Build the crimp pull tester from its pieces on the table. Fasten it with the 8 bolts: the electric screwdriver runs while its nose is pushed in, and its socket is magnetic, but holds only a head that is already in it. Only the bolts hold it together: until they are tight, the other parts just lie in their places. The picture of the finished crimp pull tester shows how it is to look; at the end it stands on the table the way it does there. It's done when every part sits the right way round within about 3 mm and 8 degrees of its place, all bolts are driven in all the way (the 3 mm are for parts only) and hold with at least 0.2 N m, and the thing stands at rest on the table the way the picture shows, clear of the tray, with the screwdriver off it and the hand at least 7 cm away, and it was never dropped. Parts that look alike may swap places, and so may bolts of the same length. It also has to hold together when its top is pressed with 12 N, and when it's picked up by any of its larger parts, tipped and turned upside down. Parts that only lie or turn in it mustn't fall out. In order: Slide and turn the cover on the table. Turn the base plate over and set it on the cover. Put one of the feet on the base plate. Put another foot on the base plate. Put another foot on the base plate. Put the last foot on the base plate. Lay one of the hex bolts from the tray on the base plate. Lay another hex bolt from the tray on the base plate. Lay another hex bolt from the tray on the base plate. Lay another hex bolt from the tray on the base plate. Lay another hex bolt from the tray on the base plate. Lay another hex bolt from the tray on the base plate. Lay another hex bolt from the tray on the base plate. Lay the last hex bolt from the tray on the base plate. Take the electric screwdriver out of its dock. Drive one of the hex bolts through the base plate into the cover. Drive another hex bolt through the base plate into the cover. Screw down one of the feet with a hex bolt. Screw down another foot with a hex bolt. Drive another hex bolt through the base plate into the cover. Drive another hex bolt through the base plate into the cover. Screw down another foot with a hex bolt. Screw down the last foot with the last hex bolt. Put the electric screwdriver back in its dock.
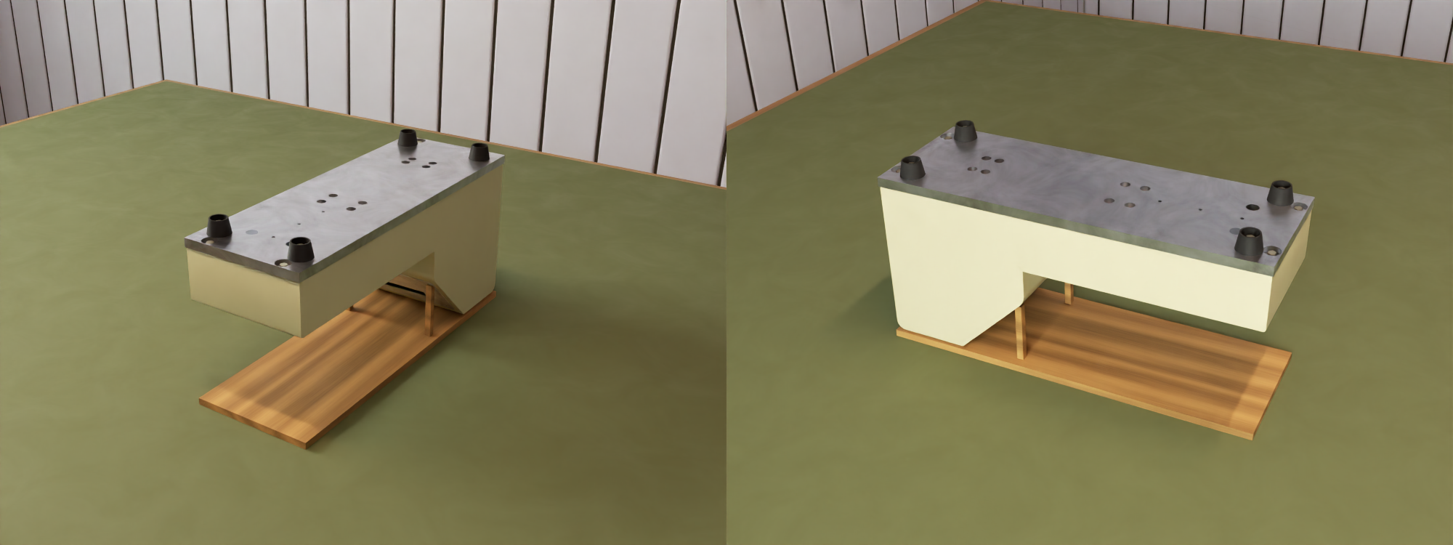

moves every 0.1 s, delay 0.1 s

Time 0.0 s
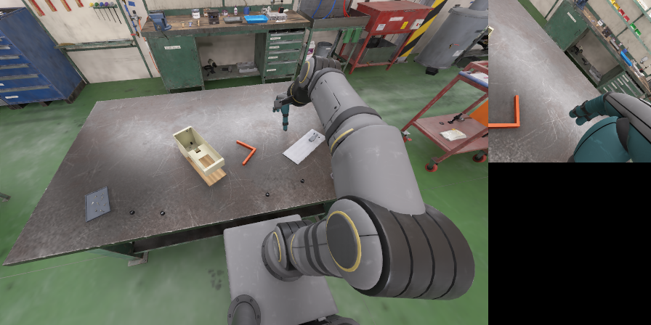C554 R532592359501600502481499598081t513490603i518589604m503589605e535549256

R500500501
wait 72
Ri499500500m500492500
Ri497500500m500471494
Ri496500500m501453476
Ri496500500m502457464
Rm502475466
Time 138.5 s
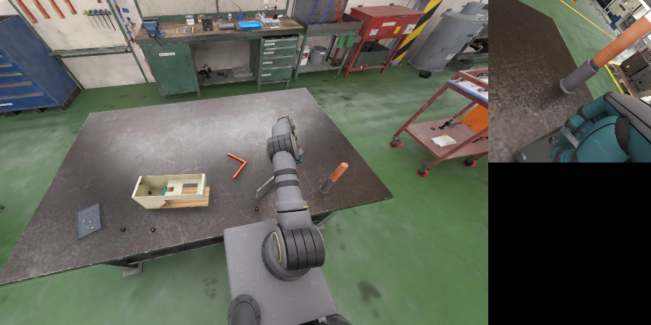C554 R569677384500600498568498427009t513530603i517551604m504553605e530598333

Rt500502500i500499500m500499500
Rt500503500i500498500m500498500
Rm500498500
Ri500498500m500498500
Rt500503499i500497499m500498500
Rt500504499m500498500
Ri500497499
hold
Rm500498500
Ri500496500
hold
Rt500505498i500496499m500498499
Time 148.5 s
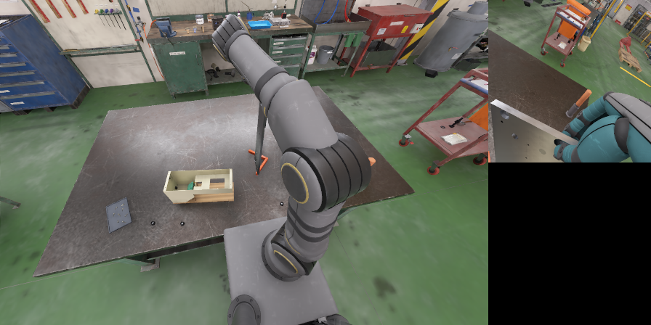C554 R512575360495597522600504505002t512533603i515547604m503548605e521545275

B499574501
B499575501
B499576500
B499575500
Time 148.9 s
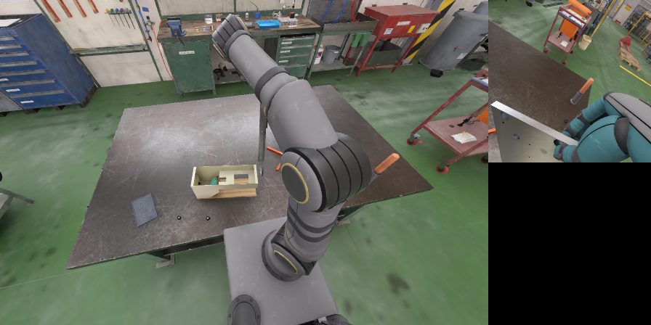C554 R511578365495597522600503506002t511533603i515547604m503548605e517548279

B499573500
B499570501
B500567500
B500562500
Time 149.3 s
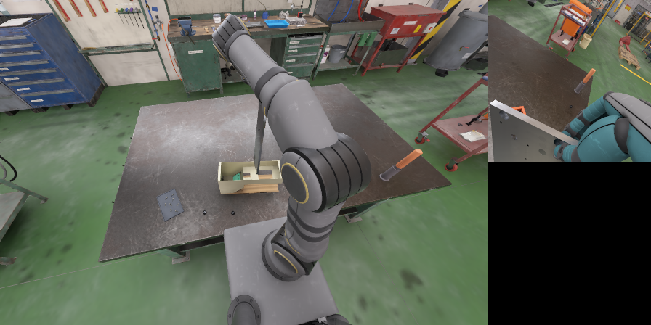C554 R514577364496597522600503505002t512533603i515547604m503548605e523547280

B499556500
B499549501
B499543501
B500535500
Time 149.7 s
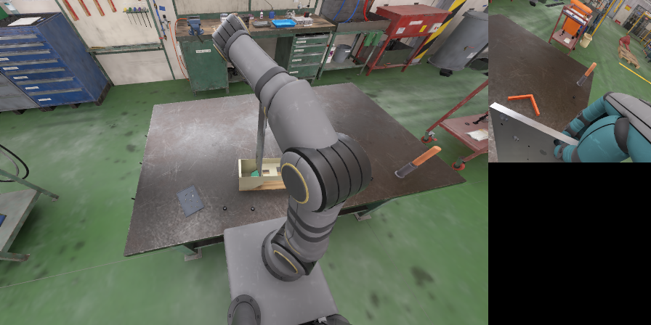C553 R510574367496597522600503506002t511533603i515547604m503548605e520544283

B500527500
B500518500
B500510500
hold
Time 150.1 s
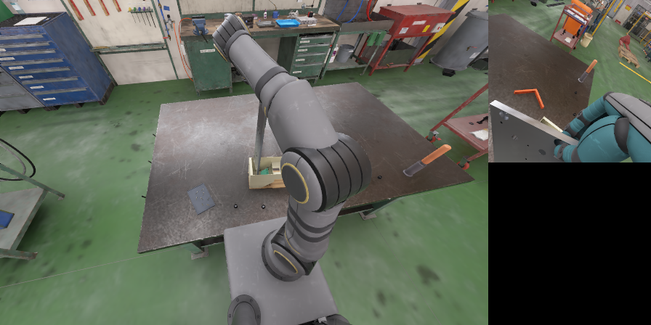C554 R517577365496597522600503506002t511533603i515547604m503548605e526547281

hold
hold
hold
Rt505524487
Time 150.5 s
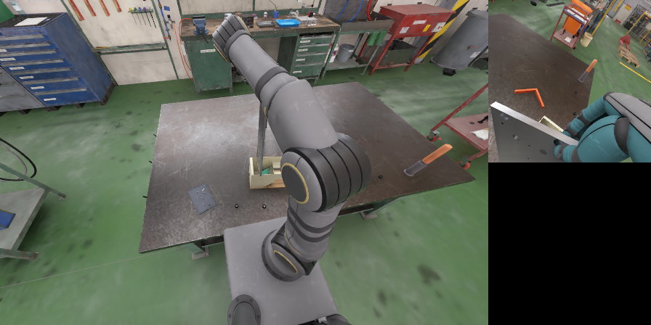C553 R516575366496597522600503505002t511533603i515547604m503548605e525545281

hold
hold
hold
hold
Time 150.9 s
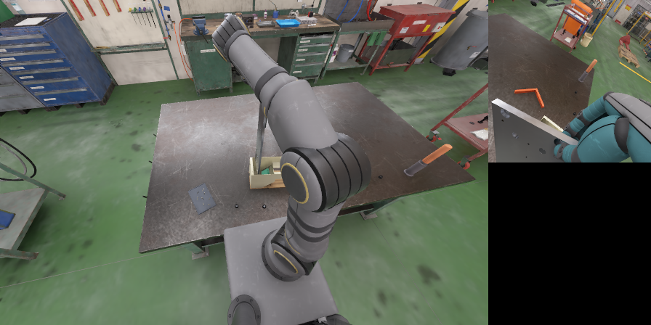C553 R516575366496597522600503505002t512533603i515547604m503548605e525545281

Rt504524488
hold
hold
hold
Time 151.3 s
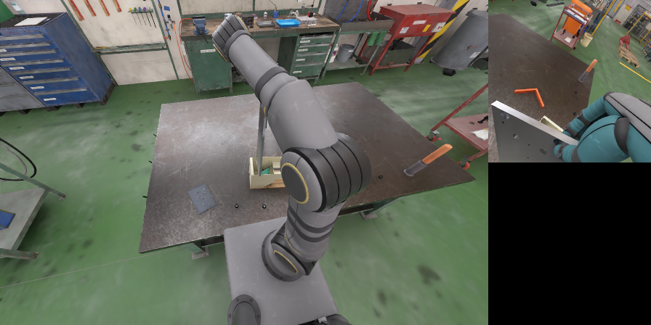C553 R516575366496597522600503505002t512533603i515547604m503548605e525545281

R497497501
R487498504
R474499508
R464502512
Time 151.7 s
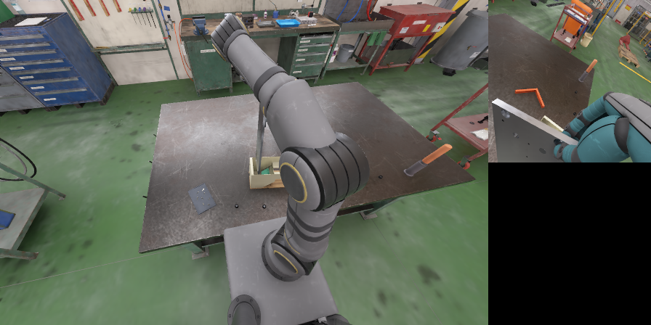C553 R514575366496597522600503505002t512533603i515547604m503548605e523545283

R461506513
R470514510
R481521506
R493527503
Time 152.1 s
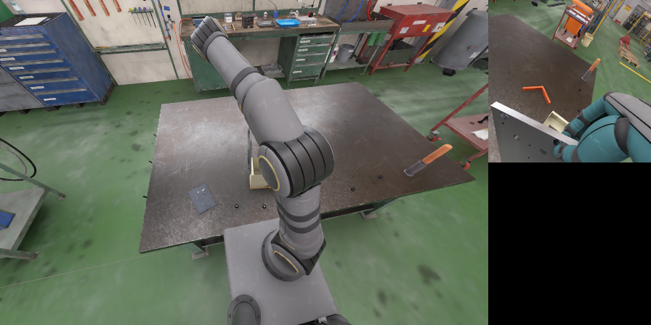C553 R503577370496597522600503505002t512533603i515547604m503548605e517548288

R499529501
R501530500
R502530499
R502529499
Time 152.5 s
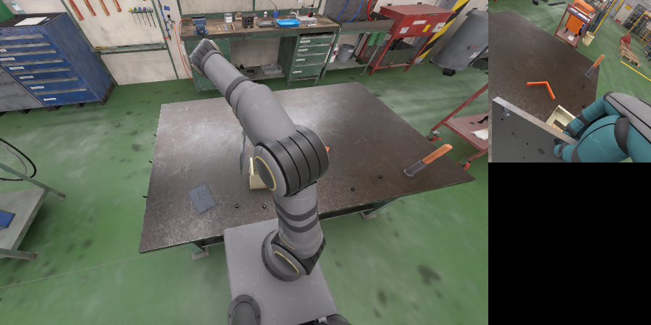C553 R501587371496597522600503505002t512533603i515547604m503548605e516548288

R502529499
R503527500
R506522500
R510513500
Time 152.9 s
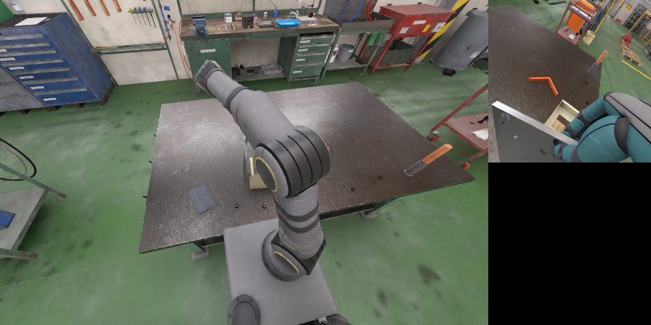C553 R502599371496597522600503505002t512533603i515547604m503548605e516548288

R514505499
R517500500500501501500
R519498500500500502500
R520499500500500504500
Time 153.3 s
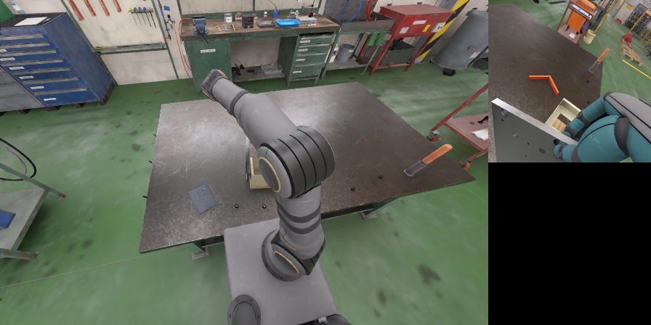C553 R505602371496597522600503505002t512533603i515547604m503548605e518547287

R520499500500500505500
R519499500500500505500
R520498501500500505500t503524487
R519498501500500505500
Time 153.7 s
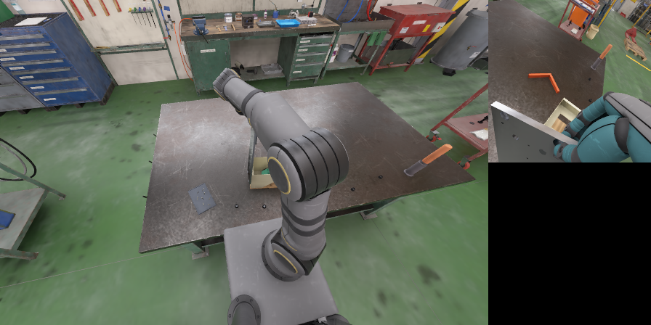C553 R512602371491597522600509504002t512533603i515547604m503548605e522546285

R518497500500500505500
R513497500
hold
Rt503523488
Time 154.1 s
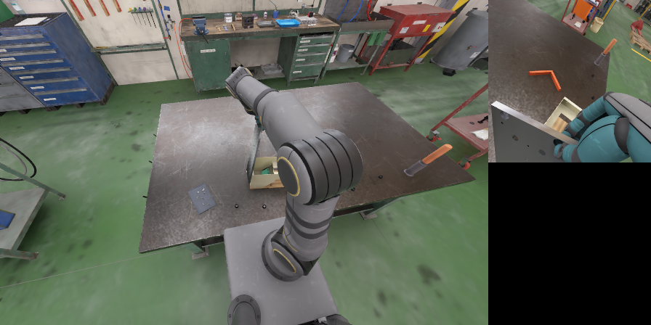C553 R516602371486596522599514504001t512534603i515547604m503548605e524545283

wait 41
R500497500
R498494501500500499500
R496491503
R495488504500500498500
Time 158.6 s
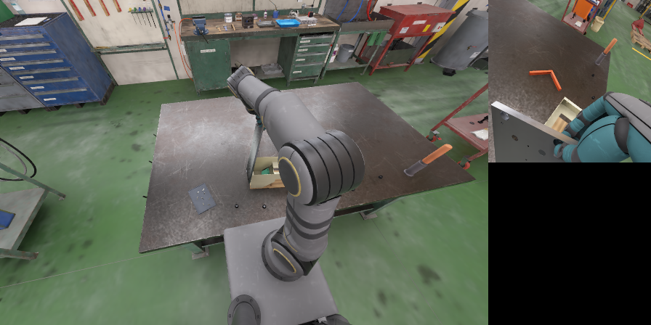C553 R516602371486596522599513504001t512534603i515547604m503548605e524545284

R494487504500500497500
R494486504500500497500
R497488504
R507492504500499502500
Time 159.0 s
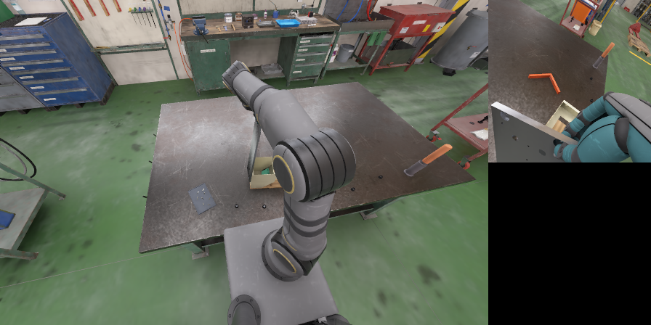C553 R514599373489597522599510504001t512534603i515547604m503548605e522546286

R518497503501498506500
R528502502501497510500
R532504501501497512500
R535506501501497512500
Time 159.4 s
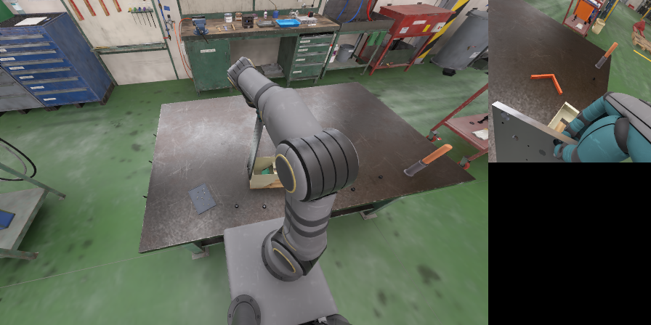C553 R519599374482596523598517507001t512534603i515547604m503548605e526545283

R535506501501497512500
R536506501501496512500
R535507502501496512500
R535507502500496512500
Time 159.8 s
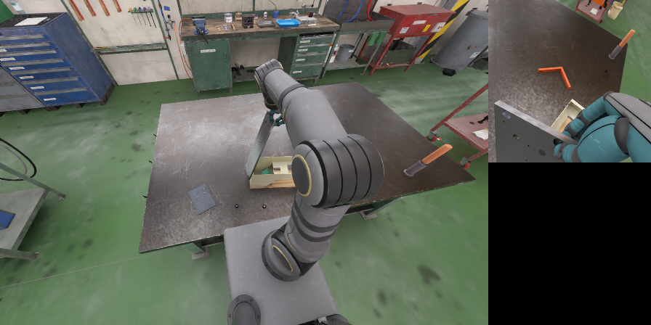C553 R528601374470593523595528510001t512534603i515548605m503548605e529544281

R534509502500497512500t502523488
R536511501499498513500
R536514501499498514500
R537516501499498515500
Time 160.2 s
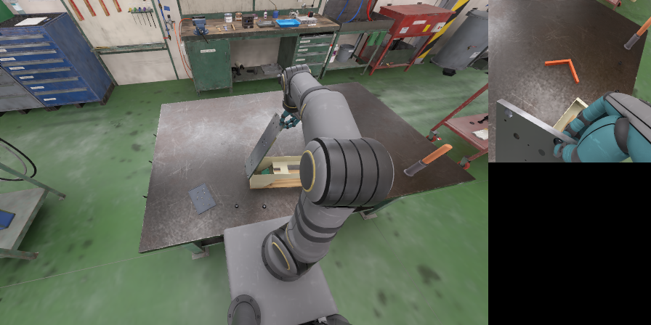C553 R538604375457588521590541513001t512534603i515548605m503548605e531544281

R537518501498498515500
R536519502498498515500
R535521502497498515500
R534523503497498515500
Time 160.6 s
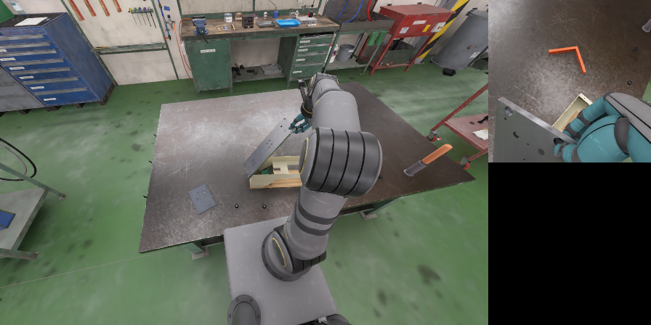C553 R549610375442579518581556514001t512534603i515548605m503548605e532546287

R532525502496497515500
R530527502496497514500
R528528501496496514500
R527529499496496514500
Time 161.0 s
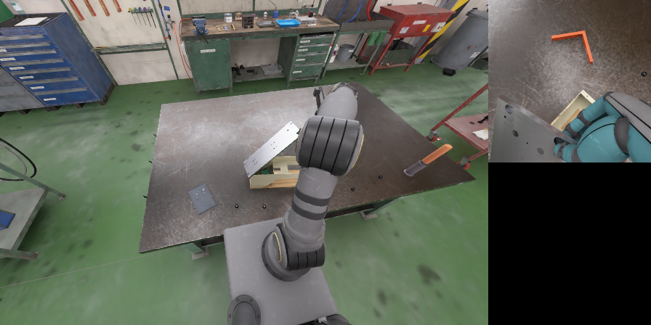C553 R559618376429569513571570514001t512534603i515548605m503548605e534550299

R526529496496495513500t501522489
R525530493496495512500i501481491
R523530490496495511500
R520530486496495511500i501482492
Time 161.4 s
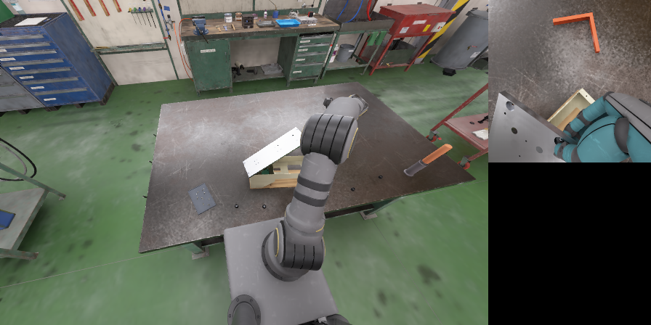C553 R567627375419559507559580514001t512535603i516548605m503548605e541557309

R518529483496496511500i498484493
R518528481497496511500
R518527480497497510500t501521489i502480490m501493496
R516525481498497509500t501520490m501492496
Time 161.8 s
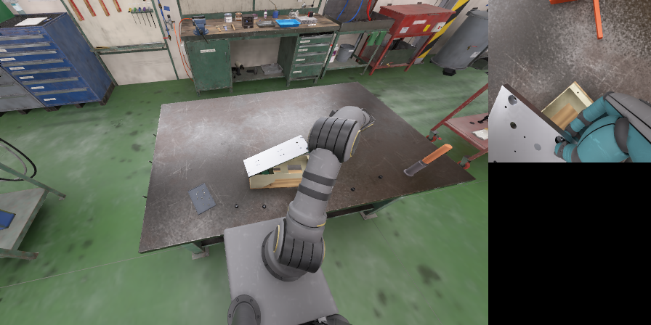C554 R573639370413549500548587513001t512535603i515549605m503549605e550565314

R513523484499498508500
R511520487499498506500i501480491
R509517489499499506500
R508516490499500505500
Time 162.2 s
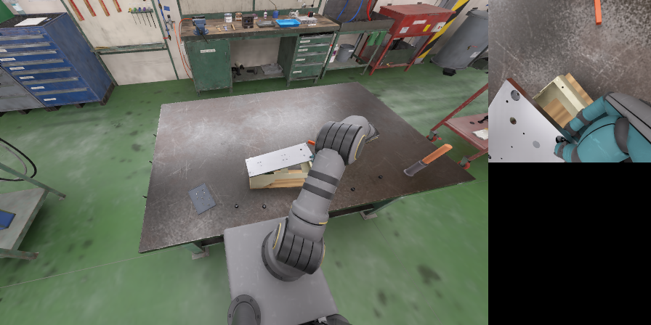C554 R578646364408540496539591513001t513535603i516549605m503548605e556571316

R508516490500500505500
R507516490500500505500
R506514491500500504500
R504509494500500503500
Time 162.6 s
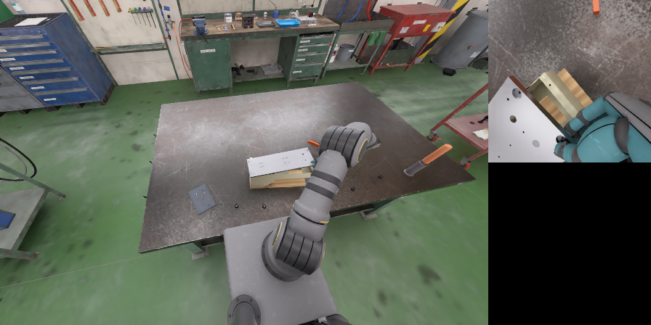C554 R580653361406534496533594512001t513536603i516549605m503549605e561576317

Rt500519490
hold
hold
hold
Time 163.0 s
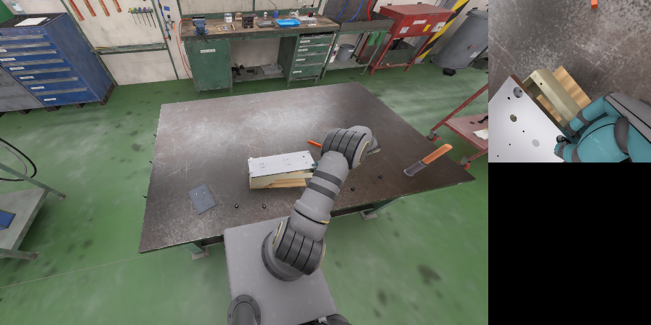C554 R581654359405532496531594512001t513536603i516549605m503549605e562577318

Ri500480490
hold
hold
Ri498483492
hold
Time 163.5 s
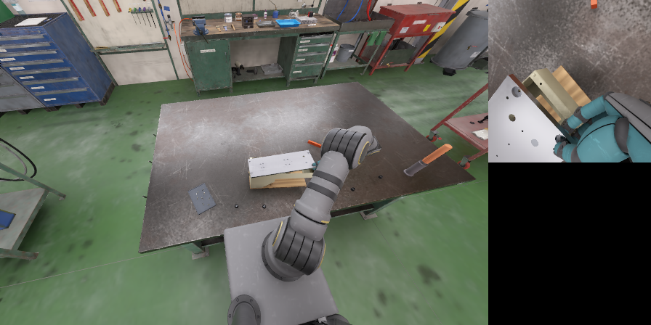C554 R581654359405532496531594512001t514535603i521549605m503548605e562577318

Ri496485493
Ri493487495
hold
Ri496483492
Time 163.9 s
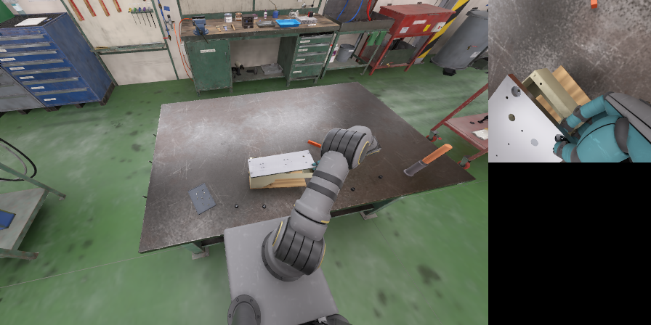C554 R581654359405532496531594512001t513536602i520550606m503549605e562577318

Rt500518492i497481491
hold
Rt499519491i494483493
Ri497481491
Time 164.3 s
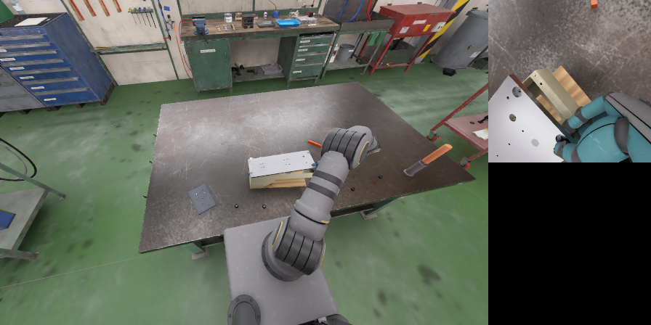C554 R581654359405532496531594512001t513536603i518550605m503549605e562577318

Ri499480491
Rt501518491m501491496
Ri495482492m501492496
Ri499479490
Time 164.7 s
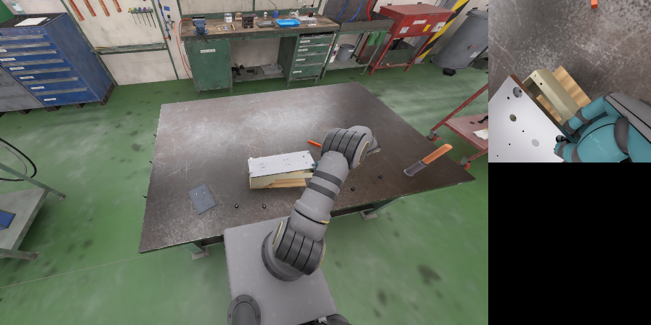C554 R581654359405532496531594512001t513536603i516550605m503549605e562577318

Ri501478489
Ri502478489m501491495
hold
Rt500518491i500479490
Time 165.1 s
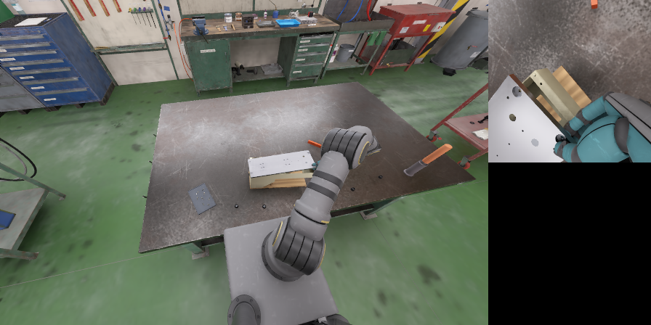C554 R581654359405532496531594512001t513536603i517549605m504548605e562577318

Ri498481491
hold
hold
Ri495483492m500492496
